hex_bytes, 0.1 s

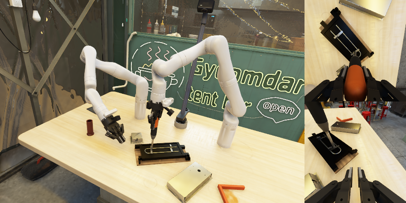R -127 621 815, 65 60 -46, -58 0 -81, 12. L 55 504 813, -2 100 -1, -50 -1 -86, 35. Camera 1484, 3 42 91, 100 -8 0

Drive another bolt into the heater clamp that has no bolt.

800800800800800800DC07FF8027E6800800800B42
